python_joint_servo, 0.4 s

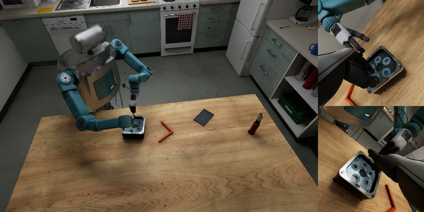R joints 67 24 -35 72 85 -111 -81, 520 -178 905, 1 -1 -100, -49 87 -1, 0, tips 64 96 80, 23 80 105, 5 84 111. L joints 60 12 -55 109 46 -84 12, 450 -53 904, 1 -1 -100, -49 87 -2, 4, tips 15 -33 124, 15 -61 126, 7 -44 74. Torso joints 251. Base. Camera 1083 -659 1902, -38 55 -75, 84 54 -3
right.servo_j([1.165, 0.418, -0.606, 1.263, 1.476, -1.933, -1.408])
right.gripper.move(0.000)
right.move_thumb(0.064, 0.096, 0.080)
right.move_index(0.023, 0.080, 0.105)
right.move_middle(0.005, 0.084, 0.111)
left.servo_j([1.040, 0.208, -0.958, 1.906, 0.810, -1.471, 0.209])
left.gripper.move(0.004)
left.move_thumb(0.015, -0.033, 0.124)
left.move_index(0.015, -0.061, 0.126)
left.move_middle(0.007, -0.044, 0.074)
torso.move(0.251)
base.move(0.000, 0.000, 0.000)

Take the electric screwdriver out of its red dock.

right.servo_j([1.167, 0.417, -0.607, 1.259, 1.475, -1.933, -1.409])
right.move_thumb(0.064, 0.096, 0.079)
right.move_middle(0.005, 0.083, 0.111)
left.servo_j([1.040, 0.209, -0.958, 1.905, 0.811, -1.470, 0.207])
left.move_thumb(0.015, -0.032, 0.124)
base.move(0.007, 0.010, -0.006)
